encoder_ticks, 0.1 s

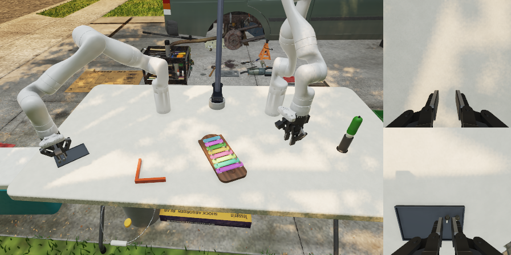R joints -29 55 16 67 -7 60 84, 524 -721 57, -10 -9 -99, 68 -74 0, 15. L joints 23 26 30 120 -20 39 -95, 420 319 111, 0 0 -100, -91 -41 0, 30. Camera 1209 -29 790, -78 -9 -62, -9 100 -3
1720,2678,2235,2810,1971,2732,3009,15,2315,2338,2384,3412,1820,2494,972,30

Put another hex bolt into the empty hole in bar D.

1721,2680,2235,2816,1970,2725,3008,14,2315,2338,2384,3412,1820,2494,972,30
